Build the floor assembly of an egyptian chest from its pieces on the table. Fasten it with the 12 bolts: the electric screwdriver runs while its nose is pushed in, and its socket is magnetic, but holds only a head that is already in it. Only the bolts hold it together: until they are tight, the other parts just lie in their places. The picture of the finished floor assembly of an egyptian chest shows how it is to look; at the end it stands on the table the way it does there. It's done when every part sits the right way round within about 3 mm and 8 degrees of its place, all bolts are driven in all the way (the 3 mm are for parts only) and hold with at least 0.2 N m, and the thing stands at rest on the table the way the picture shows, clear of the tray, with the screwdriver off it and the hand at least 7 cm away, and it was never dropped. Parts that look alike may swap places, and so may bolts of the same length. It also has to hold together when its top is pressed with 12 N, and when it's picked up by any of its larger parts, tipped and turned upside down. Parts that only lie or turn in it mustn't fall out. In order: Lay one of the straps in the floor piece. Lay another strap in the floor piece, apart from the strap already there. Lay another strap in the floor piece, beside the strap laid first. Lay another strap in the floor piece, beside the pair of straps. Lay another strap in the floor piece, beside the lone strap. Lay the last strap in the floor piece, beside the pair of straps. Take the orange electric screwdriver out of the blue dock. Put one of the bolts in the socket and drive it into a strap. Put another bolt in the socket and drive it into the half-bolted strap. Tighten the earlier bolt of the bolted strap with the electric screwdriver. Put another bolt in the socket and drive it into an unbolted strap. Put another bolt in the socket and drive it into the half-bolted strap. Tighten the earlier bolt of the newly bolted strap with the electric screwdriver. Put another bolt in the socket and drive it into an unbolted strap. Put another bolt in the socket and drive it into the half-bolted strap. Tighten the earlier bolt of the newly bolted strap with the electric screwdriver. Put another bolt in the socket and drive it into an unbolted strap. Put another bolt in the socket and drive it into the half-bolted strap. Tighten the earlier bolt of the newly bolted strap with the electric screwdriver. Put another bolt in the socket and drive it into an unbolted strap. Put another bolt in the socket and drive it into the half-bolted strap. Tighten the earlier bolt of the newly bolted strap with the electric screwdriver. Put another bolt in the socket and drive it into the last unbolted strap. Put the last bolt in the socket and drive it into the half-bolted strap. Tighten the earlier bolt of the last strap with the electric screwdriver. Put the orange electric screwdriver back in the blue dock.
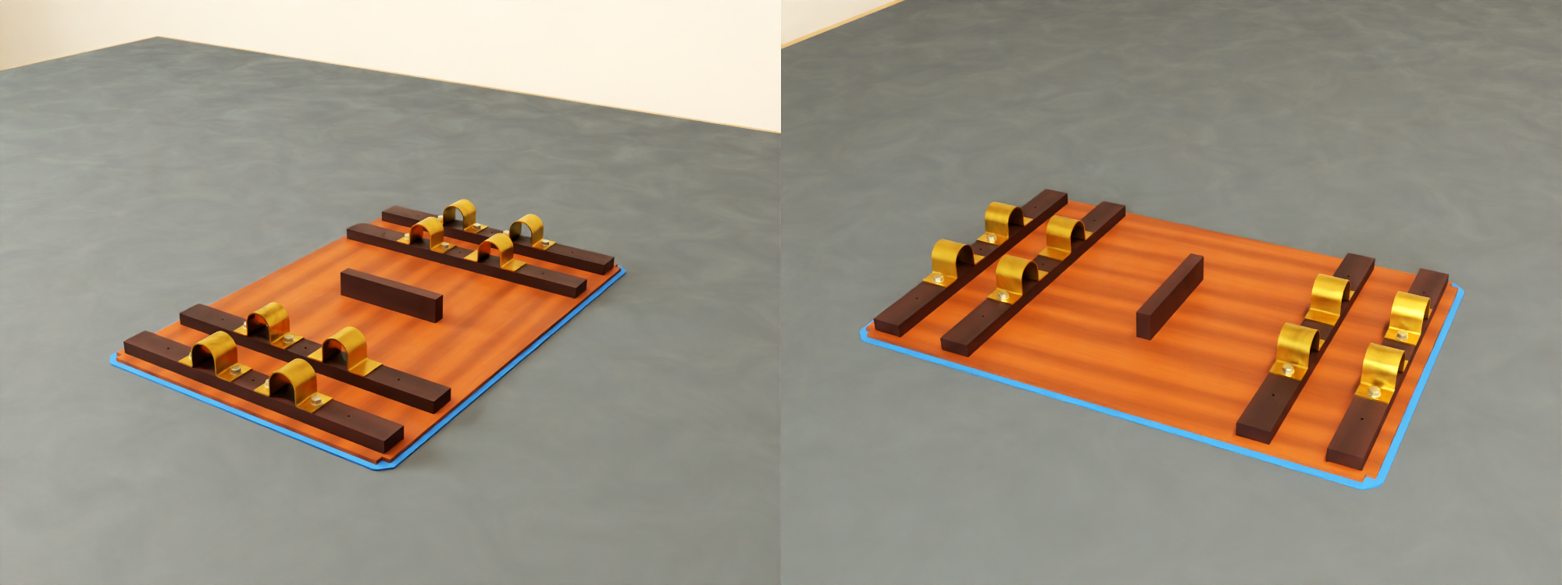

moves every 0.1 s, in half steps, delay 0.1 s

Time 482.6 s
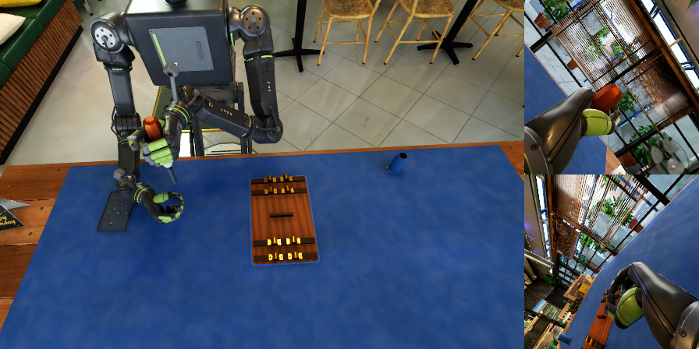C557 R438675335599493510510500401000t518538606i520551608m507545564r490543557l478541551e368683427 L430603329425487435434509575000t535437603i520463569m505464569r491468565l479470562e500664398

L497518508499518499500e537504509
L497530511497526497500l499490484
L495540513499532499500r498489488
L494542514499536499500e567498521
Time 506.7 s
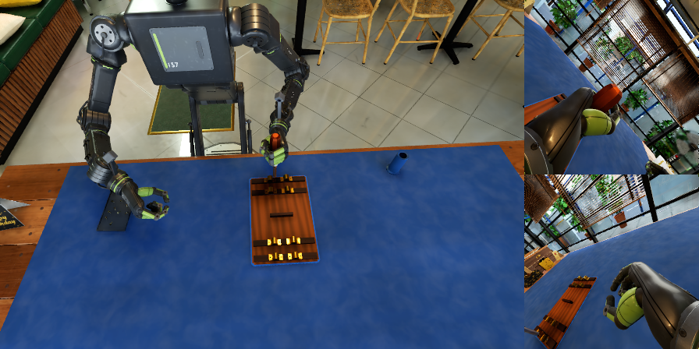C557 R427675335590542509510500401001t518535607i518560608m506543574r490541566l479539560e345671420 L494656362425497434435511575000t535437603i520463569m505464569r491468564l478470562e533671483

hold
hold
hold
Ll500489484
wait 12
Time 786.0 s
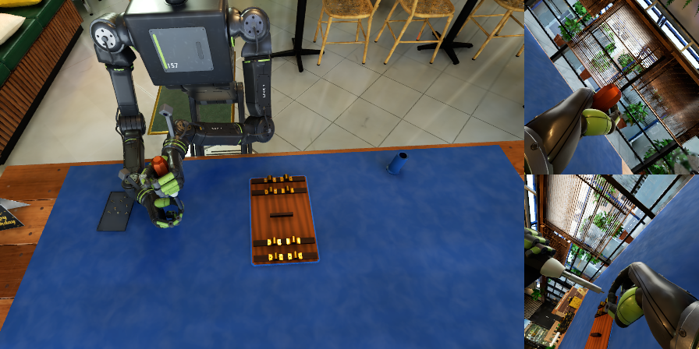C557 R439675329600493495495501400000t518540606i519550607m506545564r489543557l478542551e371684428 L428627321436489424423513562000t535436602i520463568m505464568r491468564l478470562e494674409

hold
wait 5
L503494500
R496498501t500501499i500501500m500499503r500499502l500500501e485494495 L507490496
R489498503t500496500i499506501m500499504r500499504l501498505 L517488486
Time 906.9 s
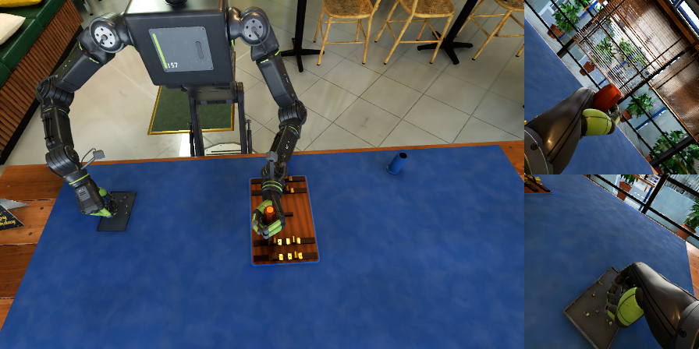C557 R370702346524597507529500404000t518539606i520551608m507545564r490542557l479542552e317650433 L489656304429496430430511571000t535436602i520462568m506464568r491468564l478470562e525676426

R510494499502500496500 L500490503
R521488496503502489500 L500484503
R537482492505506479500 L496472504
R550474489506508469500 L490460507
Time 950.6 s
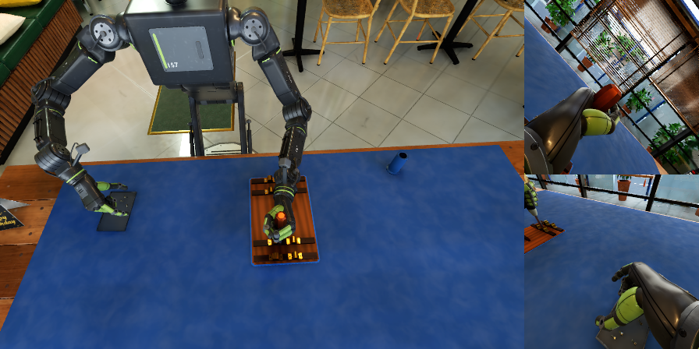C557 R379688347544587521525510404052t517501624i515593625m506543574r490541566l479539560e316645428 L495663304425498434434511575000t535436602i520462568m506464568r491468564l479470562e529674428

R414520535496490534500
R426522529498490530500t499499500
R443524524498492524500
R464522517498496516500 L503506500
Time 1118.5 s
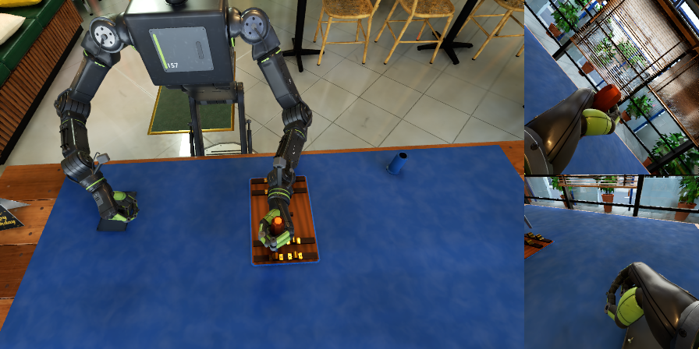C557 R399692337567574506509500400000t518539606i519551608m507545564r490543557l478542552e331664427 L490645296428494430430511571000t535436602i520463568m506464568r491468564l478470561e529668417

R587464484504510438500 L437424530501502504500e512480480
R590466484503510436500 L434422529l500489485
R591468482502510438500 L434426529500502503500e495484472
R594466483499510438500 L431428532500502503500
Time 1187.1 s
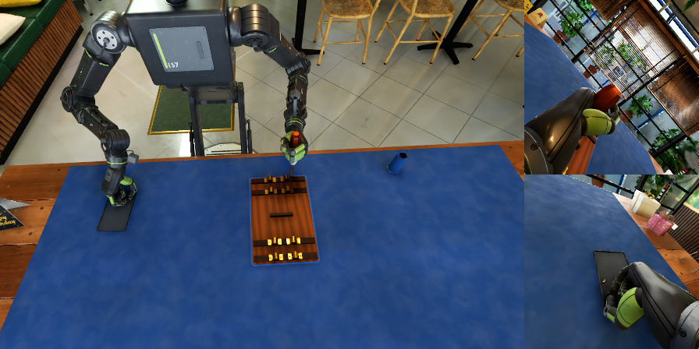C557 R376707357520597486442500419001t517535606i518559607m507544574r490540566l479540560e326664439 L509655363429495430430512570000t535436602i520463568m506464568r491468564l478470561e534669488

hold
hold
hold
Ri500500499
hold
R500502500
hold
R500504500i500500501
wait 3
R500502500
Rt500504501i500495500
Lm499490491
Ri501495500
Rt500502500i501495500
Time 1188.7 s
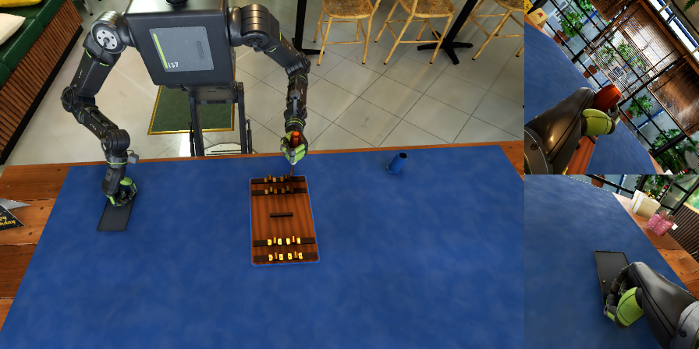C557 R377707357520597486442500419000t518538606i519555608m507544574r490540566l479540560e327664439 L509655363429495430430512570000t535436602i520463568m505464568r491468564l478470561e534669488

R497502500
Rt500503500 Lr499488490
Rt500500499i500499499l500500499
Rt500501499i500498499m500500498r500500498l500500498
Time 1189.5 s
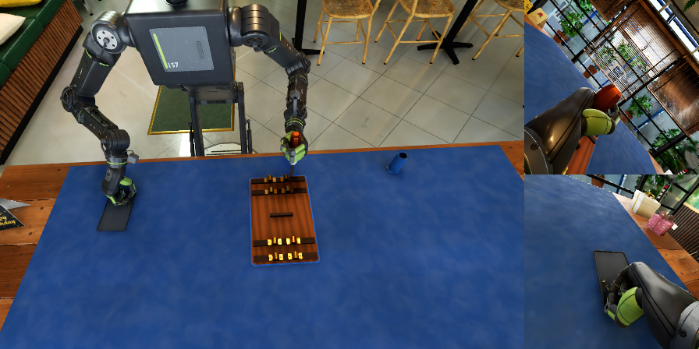C557 R376707357520597486442500419000t518539606i519551607m507544572r490540564l479540558e326664439 L509655363429495430430512570000t535436602i520463568m505464568r491468564l478470561e534669488

Rl500500499
hold
Lr499489489
Re569568553
hold
Rr500501500
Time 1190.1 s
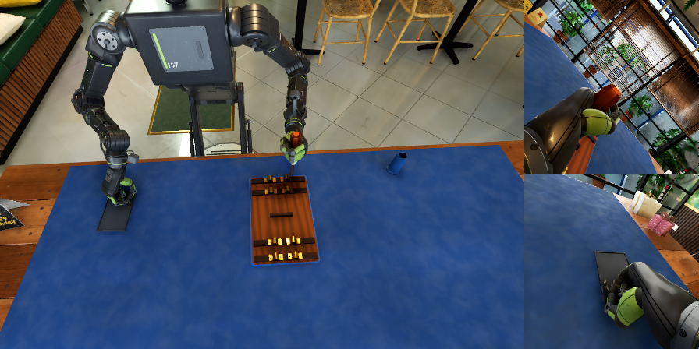C557 R377707357521597486442500419000t518540606i519551607m507544571r490540563l479540557e332670443 L509655363429496430430512570000t535436602i520463568m505464568r491468564l478470561e533669488

R497498500 Lm500490491
hold
hold
hold
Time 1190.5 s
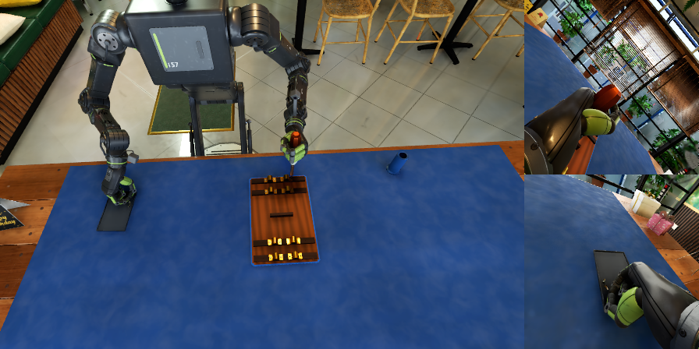C557 R376707357520597486442500419000t518539606i519551608m507544571r490541563l479540556e335673445 L509655363429496430430512570000t535436602i520463568m505464568r491468564l478470561e533669488

hold
R500502500
R500500500
R500492500
hold
R499498499
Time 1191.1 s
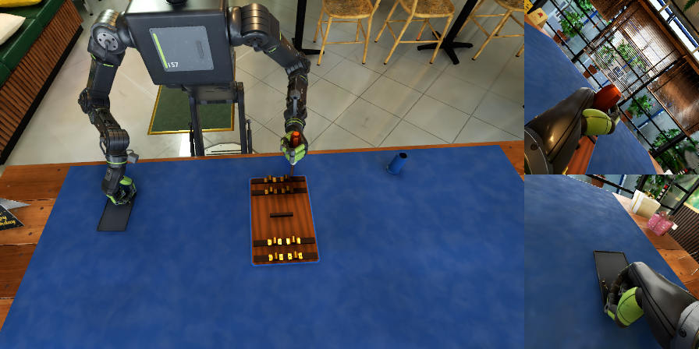C557 R377706357520597486442500419000t518539606i519551608m507544571r490541563l479540556e335673445 L509655363429495430430512570000t535436602i520463568m505464568r491468564l478470561e533669488

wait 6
Lm500490490
hold
R500496500t500504498i501497498m500500498r500500498l500500499
R500492500i501496498m500500497r500500497l500501498
R500486500m500500497l501501498
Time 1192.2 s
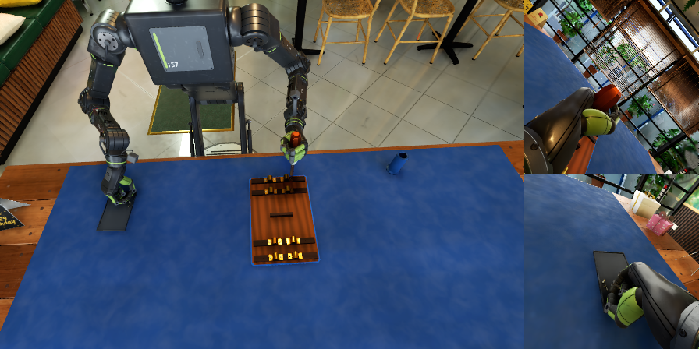C557 R377706357520597486442500419000t518540606i520550607m507544569r490541562l478540556e335673445 L509655363429495430430512570000t535436602i520463568m506464568r491468564l478470561e533669488

R499480501m500500497r500500497l501501498
R499482499t500504498m500500497r500501497l500501498 Lr498489489
R499486499m500500497l500500498
R499492499m500501498l500501498
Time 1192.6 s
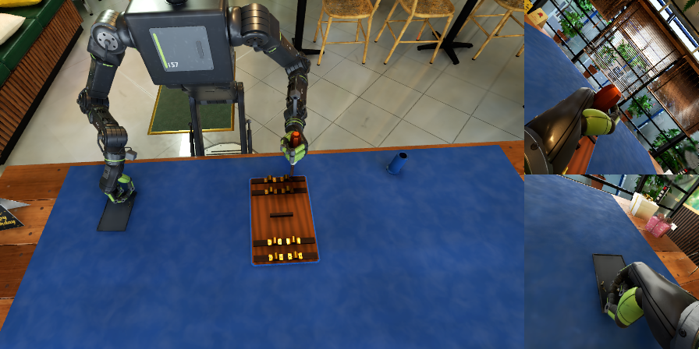C557 R377703357520597486442500419000t518540606i520550607m507544566r490541558l479541553e335672444 L509655363429495430430512570000t535436602i520463568m506464568r491468564l478470561e533669488

Rr499501499
Rt501505498
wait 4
R500498500
hold
Lr499488490
hold
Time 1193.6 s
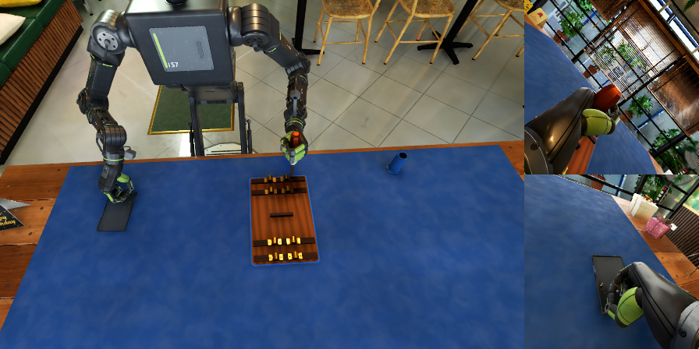C557 R376702357520597486442500419000t518540606i520550607m507545564r490543557l478542551e335672444 L509655363429495430430512570000t535436602i520463568m506464568r491468564l478470561e533669488

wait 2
Rt500504498i500498498l500499501
Rt500500499i499502499m500499504r500500502l500500502
Rt500496500i499507500m500498508r500498507l500499504
Rt500495501i499508501m499499508r500499505l501498506 Lr499489489
hold
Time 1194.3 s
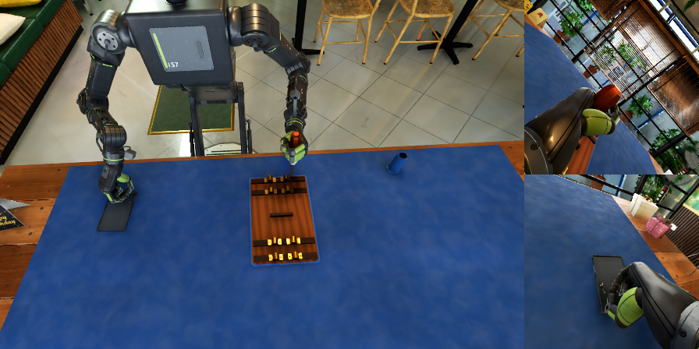C557 R376702357520597486442500419000t517538606i519555607m507543570r490541561l478541555e335672444 L509655363429495430430512570000t535436602i520463568m506464568r491468564l478470561e533669488

Rm500500502r500500502
Rt500499500m500500502l500500502
Rr500500502
Rr500500502l500500501
hold
R500500503r500499501
R503502506
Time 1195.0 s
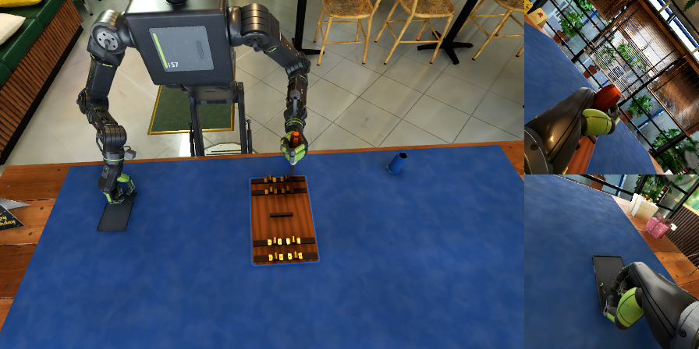C557 R376702357520597486442500419001t517535607i519559608m506543574r490541566l478539560e335672444 L509655363429495430430512570000t535436602i520463568m506464568r491468564l478470561e533669488

R503504509
R503504509 Lm500490491
R503502506
hold
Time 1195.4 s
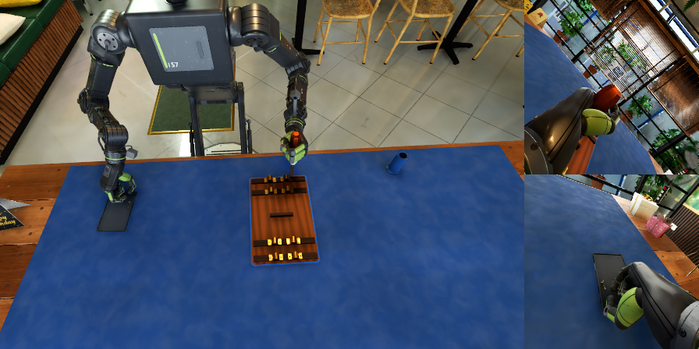C557 R377703359520597486442500419001t517535607i519559608m506543574r490540566l478539560e335672445 L509655363429495430430512570000t535436602i520463568m506464568r491468564l478470561e533669488

R501500501
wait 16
Lm500490490
hold
hold
hold
hold
hold
hold
hold
Li502491489
hold
hold
Lm499490491r498489490
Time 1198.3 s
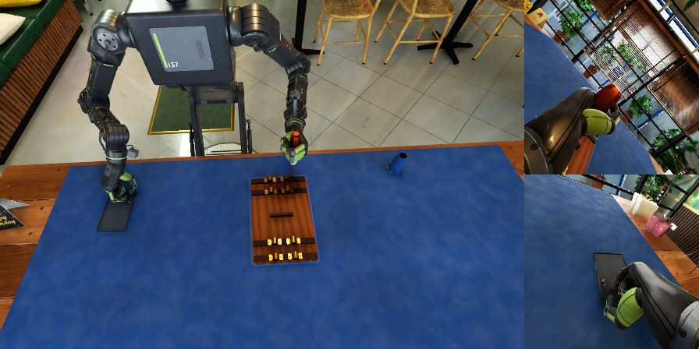C557 R378703359520597486442500419001t517535607i519559608m506543574r490540566l478539560e335673445 L509655363429495430430512570000t535436602i520463568m505464568r490468564l478470561e533669488

hold
Li501490490
Rt500499500i499501500
R496496501500498500500t499487500i498513500
R496490504501492499500t498480505i497519505
R491482508506484497500t500490499i499510499
R487478515510476496500t499488504i499513505
R484478518513470493500t499488510i499517514
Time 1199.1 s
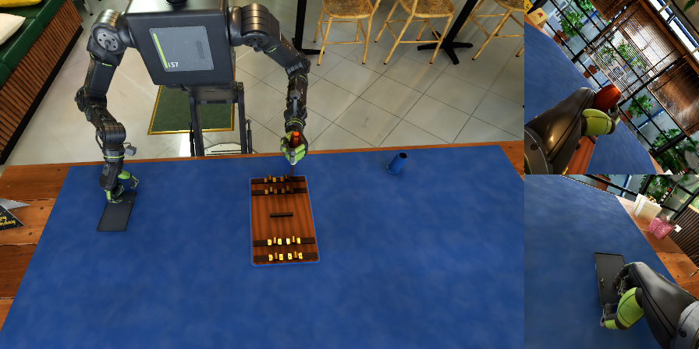C557 R376700361522597490449503414024t516520608i516574610m506543574r490540566l478539560e329668446 L509655363429495430430512570000t535436602i520463568m505464568r490468564l478470561e533669488

R484478518513468493500t498482516i499514515 Lm500490490
R485482517511472495500t501488511
R490490512507480496500i500503502 Li501490490r499489489
R494496506506488497500t500498501i500503500
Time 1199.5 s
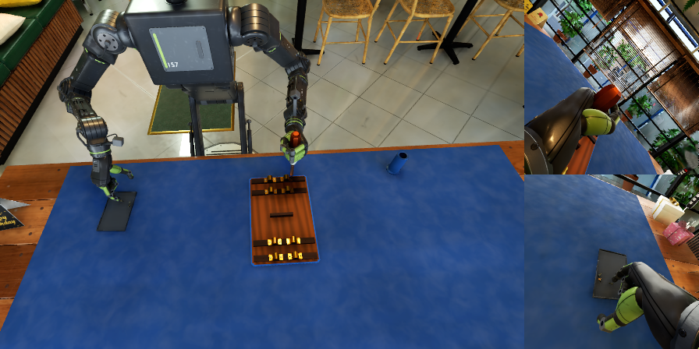C557 R374697365526596503467512406049t515502624i515590625m506543574r490540566l478539560e322660447 L509655363429495430430512570000t535436602i520463568m505464568r490468564l478470561e533669488

R497498503t500499500
Rt498499500
Rt499500500
hold
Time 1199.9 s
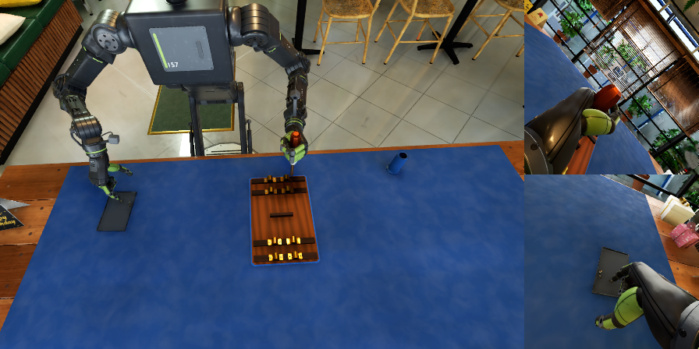C557 R373696366527596507472514405053t515500624i515593625m506543574r490540566l478539560e320658447 L509655363429495430430512570000t535436602i520463568m505464568r491468564l478470561e533669488

Lm500490491
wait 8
R500502500
R501506504
R505512509499498499500 Lr499488490
R507516510
R503514509 Li500490490
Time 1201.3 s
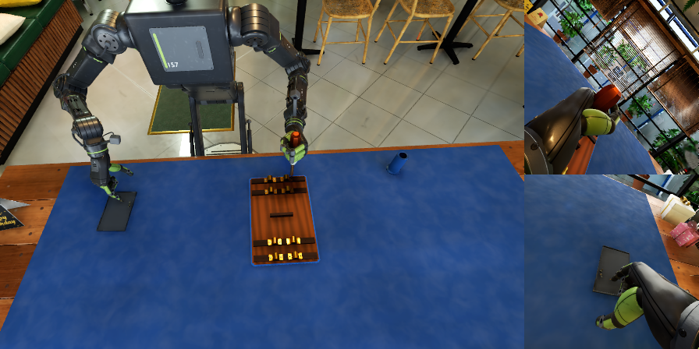C557 R374698367528596506473514405052t515501625i515593625m506543574r490540566l478539560e320658449 L509655363429496430430512570000t535436602i520463568m505464568r491468564l478470561e533669488

R499510501
R496504496
R495502491
R492500488
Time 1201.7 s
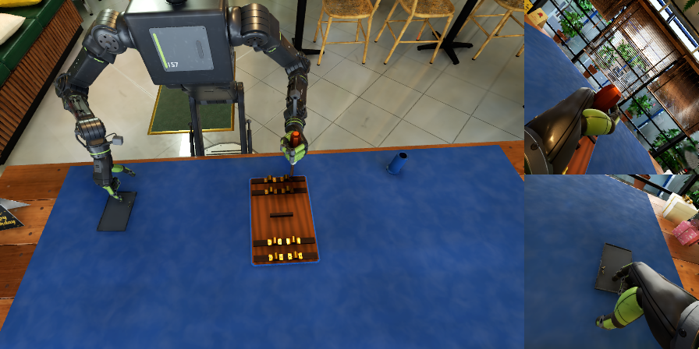C557 R373700367528596506473514405052t515501625i515593625m506543574r490540566l478539560e320658449 L509655363429495430430512570000t535436602i519462568m505464568r491468564l478470562e533669488

R495500486 Li501490489
R498498486
R500500486 Lr499489489
R503500486
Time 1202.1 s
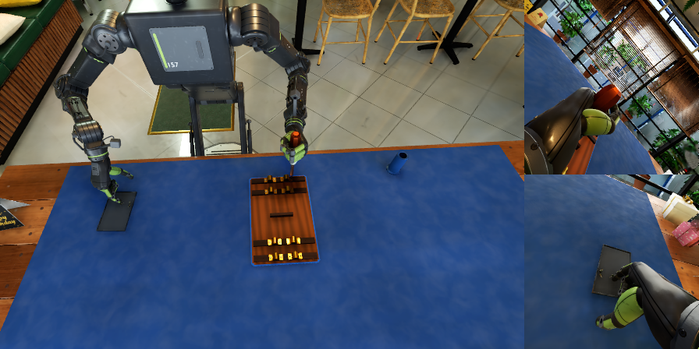C557 R372700365528596506473514405052t515501625i515593625m506543574r490540566l478539560e321659448 L509655363429496430430512570000t535436602i519463568m505464568r491468564l478470562e533669488

R506500489 Li502490489m500490490
R509498489
R510498490
R512498492
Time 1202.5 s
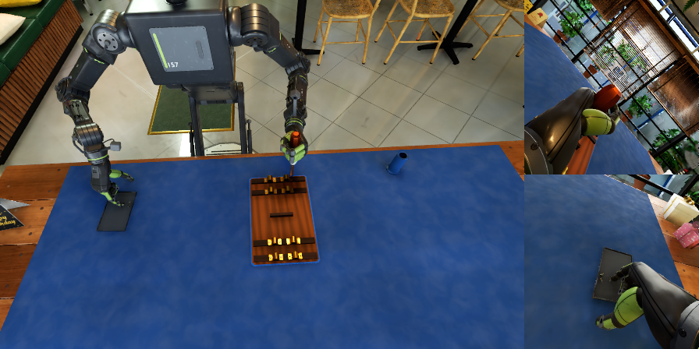C557 R374700362528596506473514405052t515501625i515593625m506543574r490540566l478539560e323661444 L509655363429496430430512570000t535436602i520463568m506464568r491468564l478470561e533669488

R513498496
R514500500
R513500502
R511498503 Li501490490
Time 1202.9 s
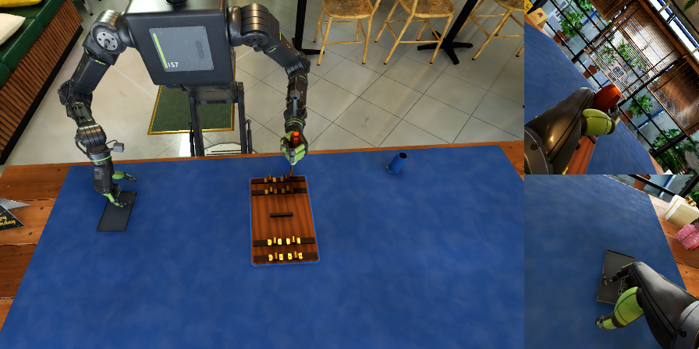C557 R376701361528596506473514405052t515501625i515593625m506543574r490540566l478539560e324662443 L509655363429496430430512570000t535436602i520463568m506464568r491468564l478470561e533669488

R508498503
R506496503t500504499i500494496
R504492502t501509494i500487486
R503486500t500512485i501487483e494494494
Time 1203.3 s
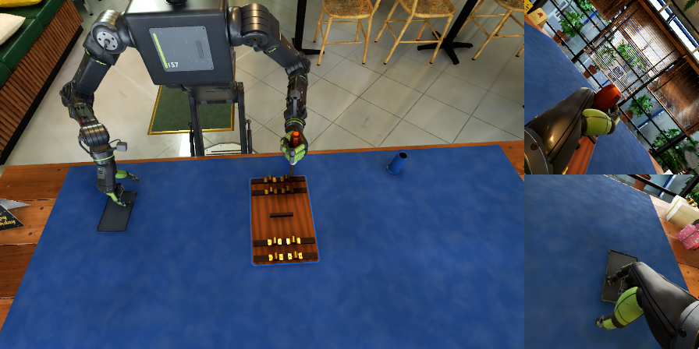C557 R378700362528596506473514405050t515502624i515591625m506543574r490540566l478539560e325663443 L509655363429495430430512570000t535436602i520463568m506464568r491468564l478470561e533669488

R499484499499502501500t501510484i502490488
R496486496497502503500t501509488i502490495
R495494491496502501500t501511495i501490499
R493502490493504501500t501510498i501488500
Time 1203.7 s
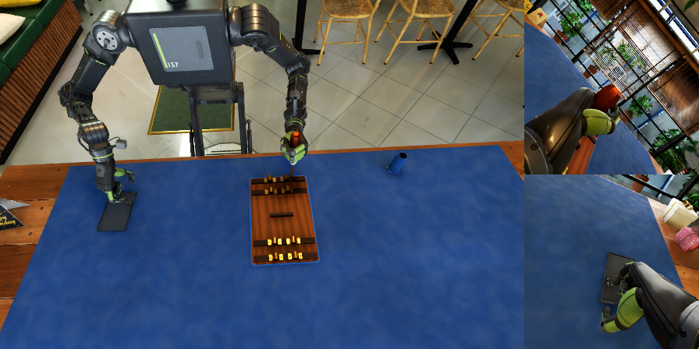C557 R378698361527596505472513405028t516516608i517574608m506543574r490540566l478539560e324663442 L509655363429495430430512570000t535436602i520463568m506464568r491468564l478470561e533669488

R492506488493504501500t501510499i501489500
R495508489493504501500i501495500
R492510488491504503500t501505500i501496500
R493512490491502503500t500506500
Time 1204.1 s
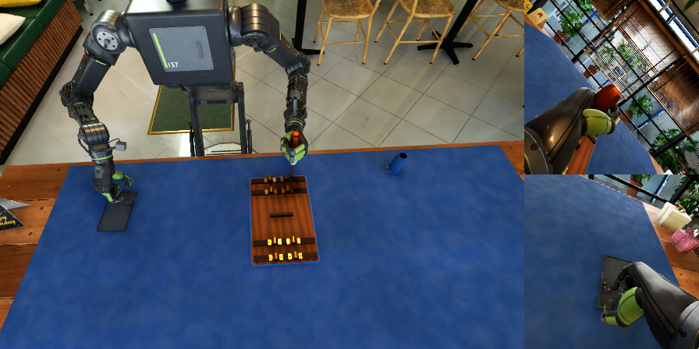C557 R377699358526597499469508405009t517528606i518562608m506543574r490540566l478539560e325663443 L509655363429495430430512570000t535436602i520463568m506464568r491468564l478470561e533669488

R492512488493502504500t500499499i501495498 Lr498489489
R493514490494504503500t501507496i502488494m500500497r500500498l501500498
R495512491496504501500t502514492i503483489r500500497
R497508494496502501500t502516492m500500497l501500497
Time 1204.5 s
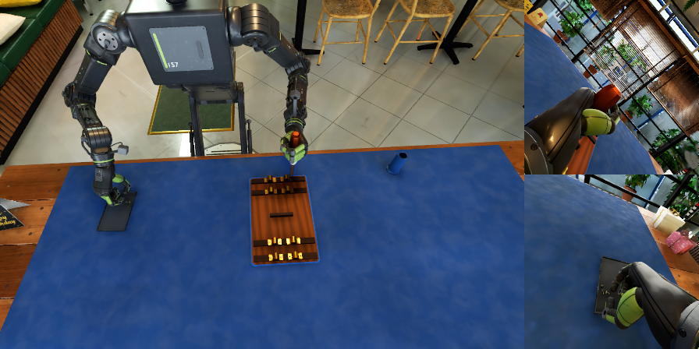C557 R375702356524597493467501406000t518535604i520552604m506543573r490540565l479539558e327665445 L509655363429496430430512570000t535436602i520463568m506464568r491468564l478470561e533669488

Rt499498502i498510505m500500502r500500502l500500502
Ri498509505r500500502l500500502
Rt499496503r500500502
hold
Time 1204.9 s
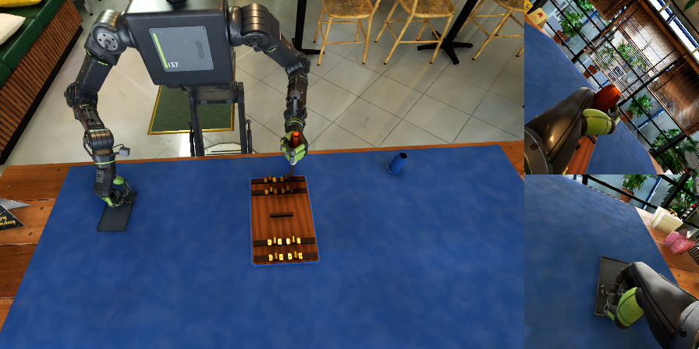C557 R375703355523597492466500406000t518537604i519556606m506543573r490540565l479539559e327666445 L509655363429496430430512570000t535436602i520463568m506464568r491468564l478470561e533669488

hold
Rt500499501
hold
Lr499488490
hold
Lm500490491
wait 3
Lr499489489
R500502497
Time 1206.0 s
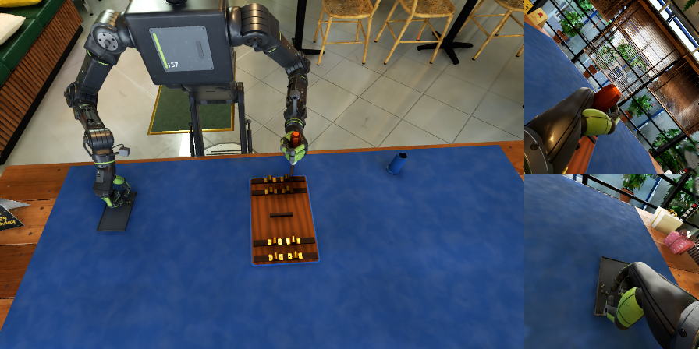C557 R375703355523597492466500406001t517535606i518559608m506543574r490540566l479539559e327666445 L509655363429495430430512570000t535436602i520463568m506464568r491468564l478470561e533669488

R499504496500496500500
R500508494500492500500
R500512492500490500500
R499514490500490500500
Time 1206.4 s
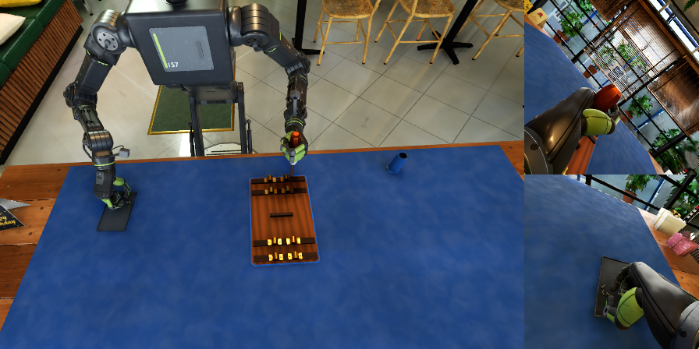C557 R375704354523597492470500405001t517535606i518559608m506543574r490540566l479539559e327665444 L509655363429495430430512570000t535436602i520463568m506464568r491468564l478470561e533669488

R497512494500492500500
R500510497
R500506500
R500502500
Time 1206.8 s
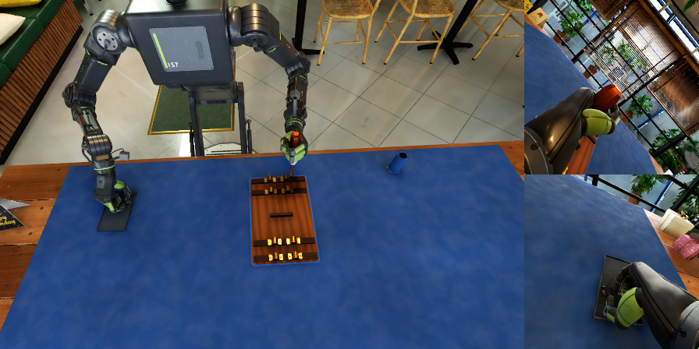C557 R375707353524597494474500403001t517535606i518559608m506543574r490540566l479539559e326665444 L509655363429496430430512570000t535436602i520463568m506464568r491468564l478470561e533669488

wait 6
Rt500500501 Lm499490490
hold
Ri500501500
R500502500
hold
hold
Lm500490490
hold
Rt499499501
Rt499501501i500498500
Rt499504500i500495500
Rt500504500
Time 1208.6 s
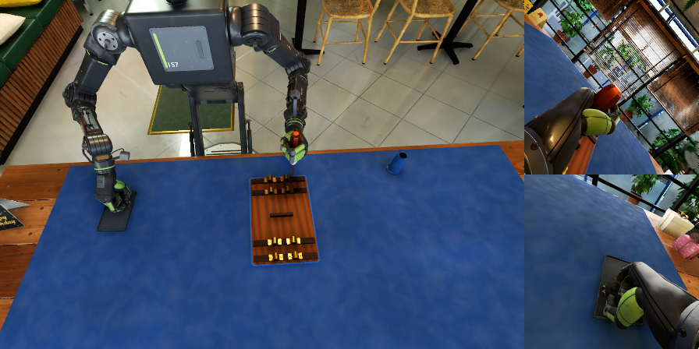C557 R375707353524597494474500403000t517536606i518559608m506543574r490540566l479539559e326665444 L509655363429495430430512570000t535436602i520463568m505464568r491468564l478470561e533669488

Ri500495500
Ri500495500
Rt500502500
Rt500503500i500497500 Lr498489489
